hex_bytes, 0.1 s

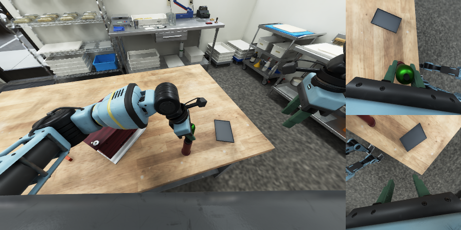R 365 283 230, 0 100 0, 49 0 87, 50. L 76 404 243, 44 90 0, 1 0 -100, 32. Base. Camera 1346, 0 77 64, 100 0 0

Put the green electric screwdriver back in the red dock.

8008008008008008008A87FC7FF80B800800800861800800800
